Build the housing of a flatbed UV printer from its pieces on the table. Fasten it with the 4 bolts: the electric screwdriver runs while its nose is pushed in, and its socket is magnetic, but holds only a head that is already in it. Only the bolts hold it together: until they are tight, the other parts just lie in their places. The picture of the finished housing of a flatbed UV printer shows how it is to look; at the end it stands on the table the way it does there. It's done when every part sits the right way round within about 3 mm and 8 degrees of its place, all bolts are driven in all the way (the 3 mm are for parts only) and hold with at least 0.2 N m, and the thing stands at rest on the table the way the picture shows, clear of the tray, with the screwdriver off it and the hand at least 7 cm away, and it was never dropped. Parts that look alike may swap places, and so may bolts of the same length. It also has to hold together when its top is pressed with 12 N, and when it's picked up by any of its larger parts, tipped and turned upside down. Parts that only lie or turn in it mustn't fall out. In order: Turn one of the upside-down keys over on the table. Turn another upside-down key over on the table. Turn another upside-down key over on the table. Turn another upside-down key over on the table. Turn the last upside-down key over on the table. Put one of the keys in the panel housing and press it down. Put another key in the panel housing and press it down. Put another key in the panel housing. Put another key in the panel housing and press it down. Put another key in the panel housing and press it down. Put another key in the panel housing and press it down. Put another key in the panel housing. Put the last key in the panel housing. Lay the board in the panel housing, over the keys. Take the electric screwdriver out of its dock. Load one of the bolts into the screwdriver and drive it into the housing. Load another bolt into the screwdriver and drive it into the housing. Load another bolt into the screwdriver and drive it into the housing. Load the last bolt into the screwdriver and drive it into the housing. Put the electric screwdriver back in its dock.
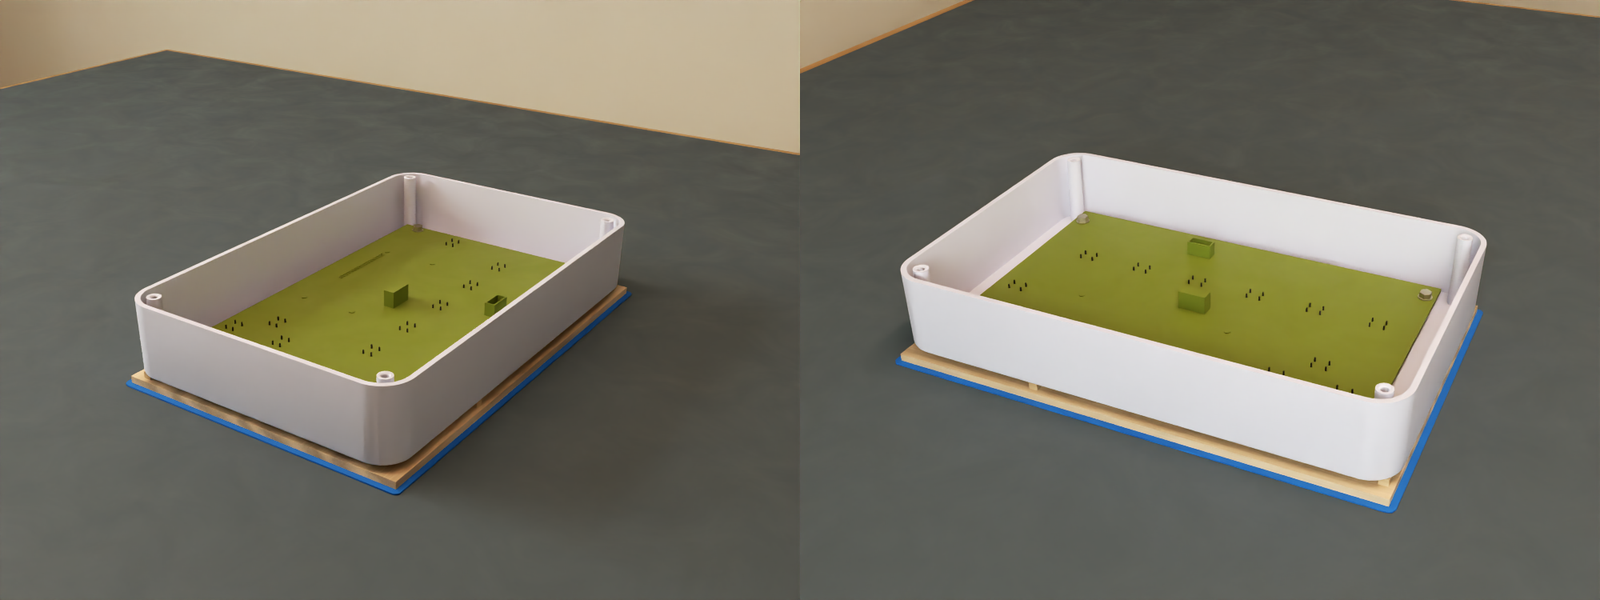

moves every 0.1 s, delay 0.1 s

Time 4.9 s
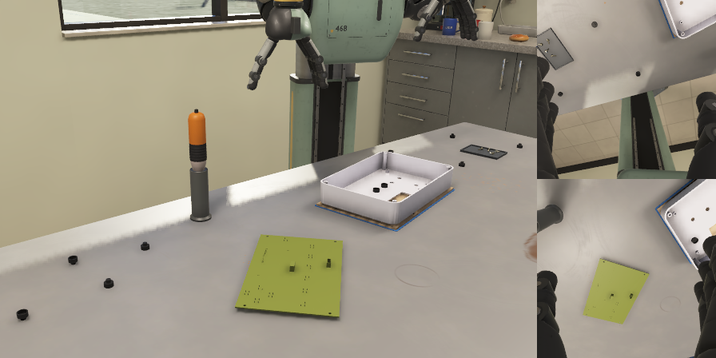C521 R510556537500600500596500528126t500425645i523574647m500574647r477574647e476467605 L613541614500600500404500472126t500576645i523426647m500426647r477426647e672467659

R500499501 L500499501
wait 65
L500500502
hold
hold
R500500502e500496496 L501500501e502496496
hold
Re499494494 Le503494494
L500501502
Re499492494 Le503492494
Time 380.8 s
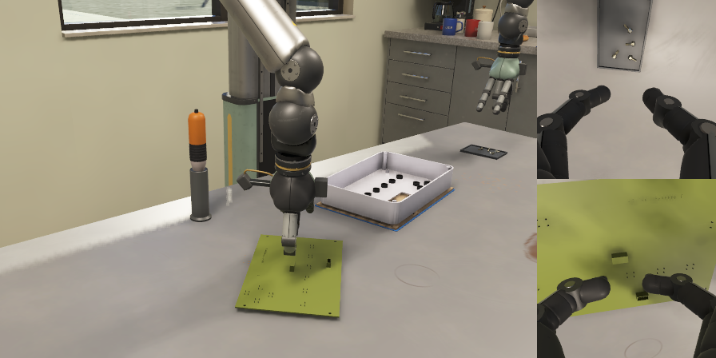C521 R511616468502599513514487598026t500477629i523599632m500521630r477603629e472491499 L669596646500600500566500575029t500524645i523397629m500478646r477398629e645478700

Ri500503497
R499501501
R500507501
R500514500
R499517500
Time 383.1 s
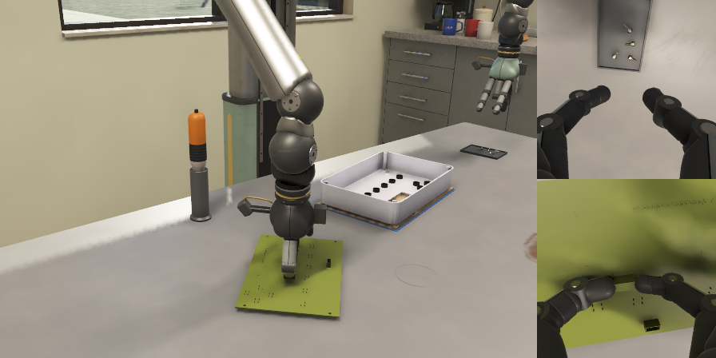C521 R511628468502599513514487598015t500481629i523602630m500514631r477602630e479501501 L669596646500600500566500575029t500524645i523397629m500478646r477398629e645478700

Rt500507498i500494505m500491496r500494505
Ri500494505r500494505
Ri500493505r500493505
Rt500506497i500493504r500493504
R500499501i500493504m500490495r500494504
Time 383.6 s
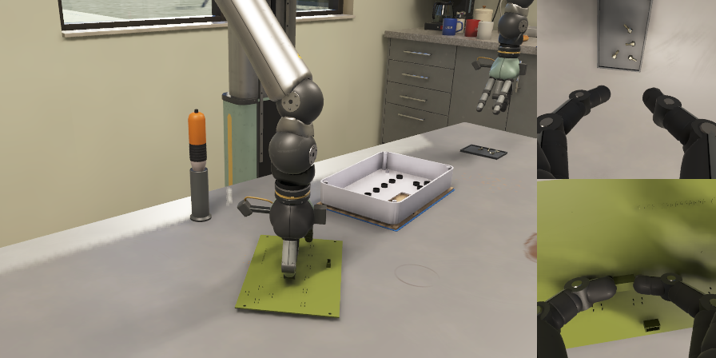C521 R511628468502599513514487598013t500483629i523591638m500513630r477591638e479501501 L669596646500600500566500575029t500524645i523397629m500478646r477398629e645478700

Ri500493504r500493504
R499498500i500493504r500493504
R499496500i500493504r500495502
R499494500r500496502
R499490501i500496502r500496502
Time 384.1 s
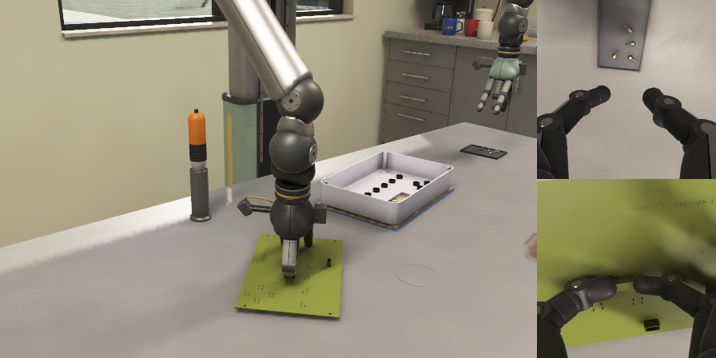C521 R512628468502599513514487598013t500483629i523582643m500513630r477582643e479500501 L669596646500600500566500575029t500524645i523397629m500478646r477398629e645478700

R499486501r500496502
R499485500
R499487500
R499491500
hold
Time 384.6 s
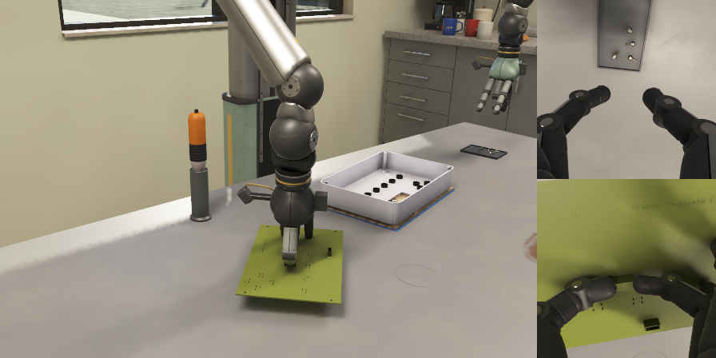C521 R512621468502599513514487598013t500482629i523579645m500513630r477578645e475496500 L669596646500600500566500575029t500524645i523397629m500478646r477398629e645478700

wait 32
Rm500491496
hold
R499497501
R499488501
R499477501
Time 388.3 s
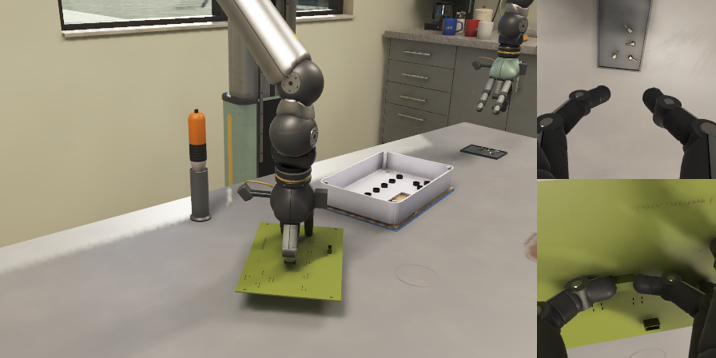C521 R512620468502599513514487598013t500483629i523578645m500513631r477578645e474494499 L669596646500600500566500575029t500524645i523397629m500478646r477398629e645478700

R501466503
R505463507500498500500
R509473511499491500500
R512486515499483499500
R515495519498479499500
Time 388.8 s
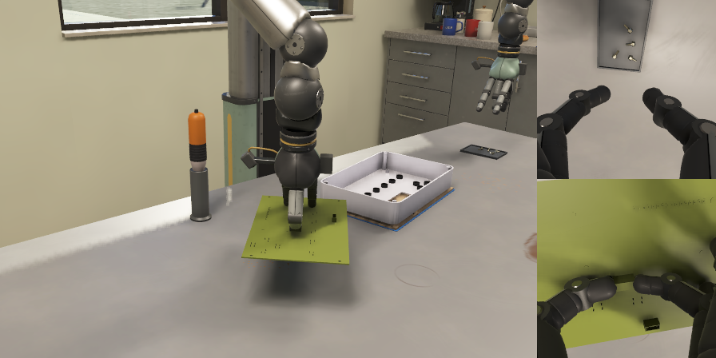C521 R515605472501599512505488599013t500483629i523578645m500513631r477578645e468484497 L669596646500600500566500575029t500524645i523397629m500478646r477398629e645478700

R518498522498477499500
R519499523498477499500
R518500523499478499500m500491495
R518500524499478499500
R518500523498478498500
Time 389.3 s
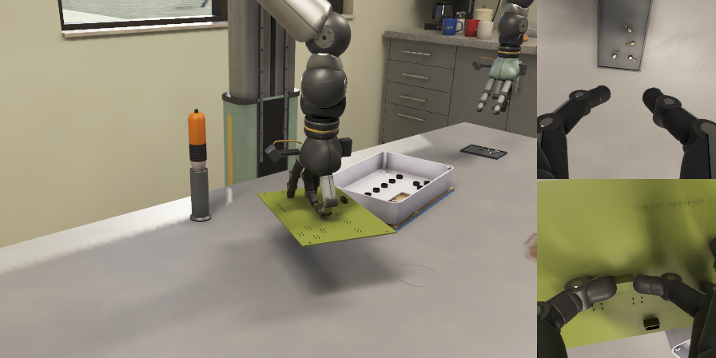C521 R524605482499600509467491594013t500483629i523578645m500513631r477578645e473483497 L669596646500600500566500575029t500524645i523397629m500478646r477398629e645478700

R518499523498478499500
R518499523499478499500e516503500
R519499523499477499500
R518500524499477500500
R518499523498478500500e519506503
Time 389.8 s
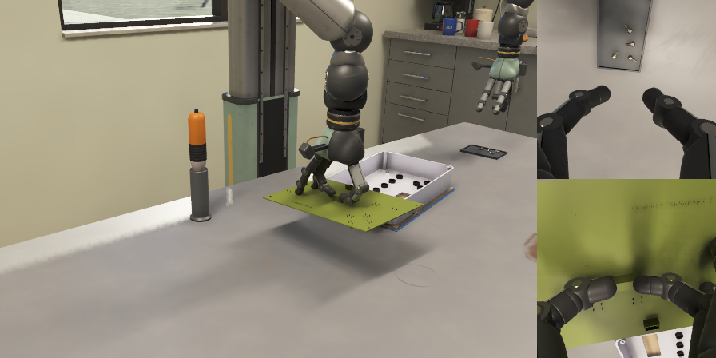C521 R536605496497600505427495568013t500483629i523578645m500513631r477578645e483483497 L669596646500600500566500575029t500524645i523397629m500478646r477398629e645478700

R518500523498478500500
R518501523499478500500
R518501523499478500500
R518499522499478501500
R518499523499478501500
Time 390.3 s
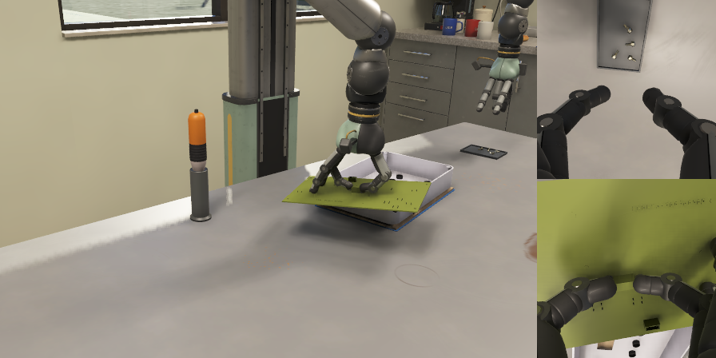C521 R546606508496600501406496533013t500483629i523578645m500513631r477578645e495484499 L669596646500600500566500575029t500524645i523397629m500478646r477398629e645477699

R518500523499478501500
R518500523499478501500
R518500523500478501500
R518499523500478501500
R518499522499478501500e524508511
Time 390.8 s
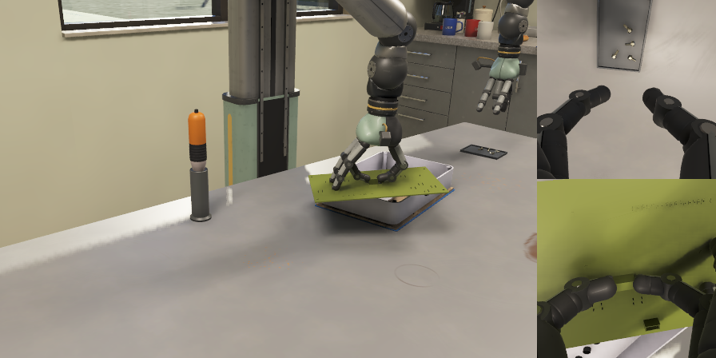C521 R557606521494600497401493491013t500483629i523578645m500513631r477578645e511485504 L669596646500600500566500575029t500524645i523397629m500478646r477398629e645477700

R518500522499478502500
R518500524500478502500
R519499523500478502500
R518500523500478502500
R517500522500478502500
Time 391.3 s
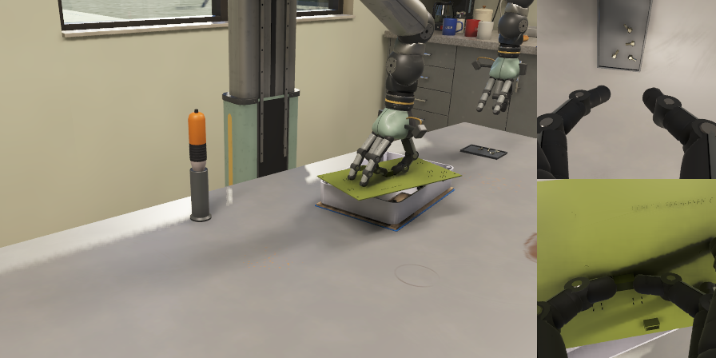C521 R567606533492599493414490450013t500483629i523578645m500513631r477578645e525486512 L669596646500600500566500575029t500524645i523397629m500478646r477398629e645478700

R516499521500479502500
R515500518500481502500
R510501514500486502500
R505502508500492501500
R502502504500496500500
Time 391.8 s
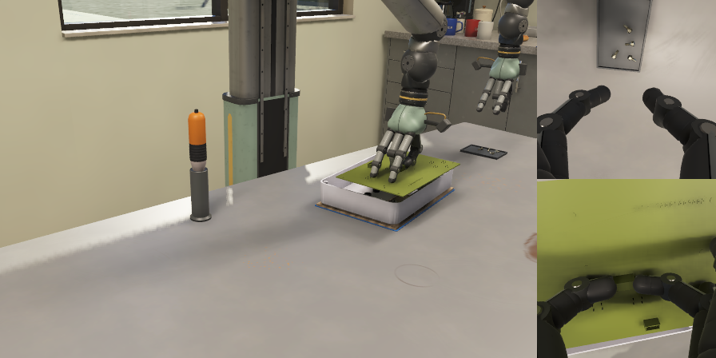C521 R575607542491599491434487426013t500483629i523578645m500513630r477578645e535486519 L670596646500600500566500575029t500524645i523397629m500478646r477398629e645478700

hold
hold
hold
hold
hold
hold
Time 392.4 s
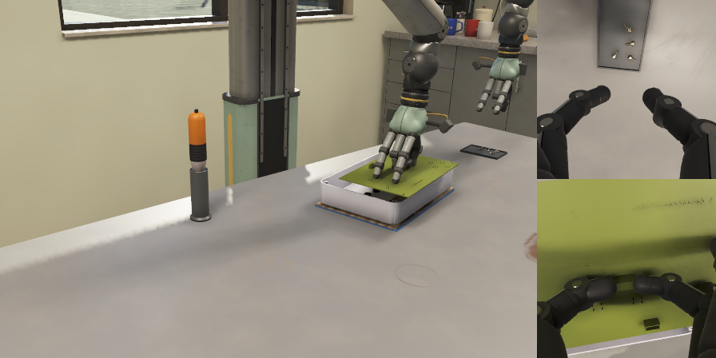C521 R576608543491599490437487424013t500483629i523578645m500513630r477578645e536487520 L669596646500600500566500575029t500524645i523397629m500478646r477398629e645478700

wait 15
R498499504
R496499512
R494500521
R493500526
R493501525
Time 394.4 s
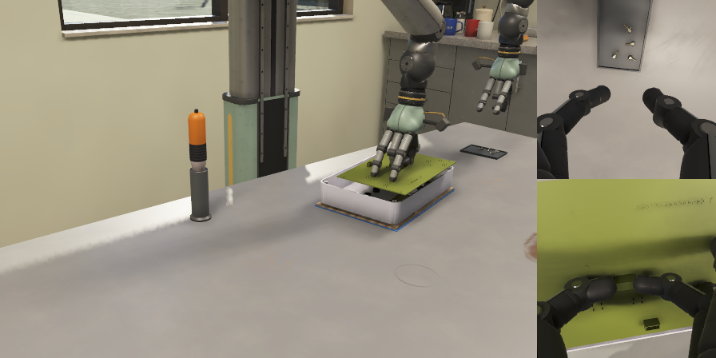C521 R575608548491599490437487424013t500483629i523578645m500513630r477578645e537488521 L669596646500600500566500575029t500524645i523397629m500478646r477398629e645478700

R494505520t500506496
R496509513
R497512506
R498514502
R499514501500500500500e500515506
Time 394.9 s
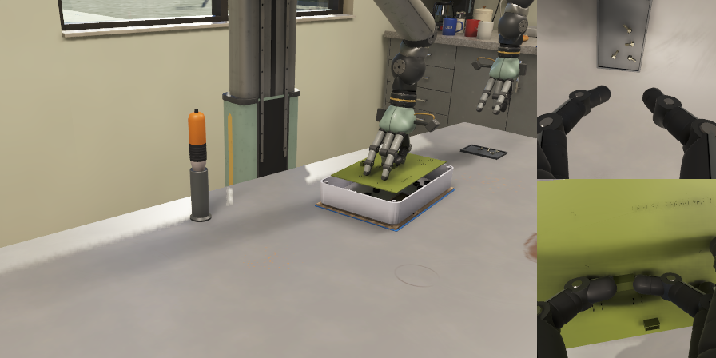C521 R573613557491599490437486424013t500483629i523578645m500513630r477578645e539493526 L669596646500600500566500575029t500524645i523397629m500478646r477398629e645478700

R499513500e497518504
R498512501
R498509501e498512503
R499504500
hold
